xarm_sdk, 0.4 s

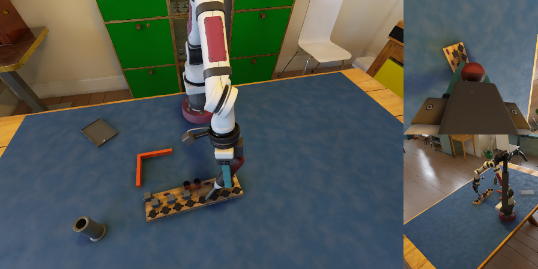R 430 6 144, 20 9 -98, 94 -31 16, 30. Camera 654 -94 614, -63 9 -77, 18 98 -3
arm.set_servo_cartesian([430.2, 5.5, 144.2, 170.5, -8.2, 73.0])
arm.set_gripper_position(323)

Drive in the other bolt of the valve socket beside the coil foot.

arm.set_servo_cartesian([431.0, 10.3, 154.6, 170.4, -9.1, 73.2])
arm.set_gripper_position(1)
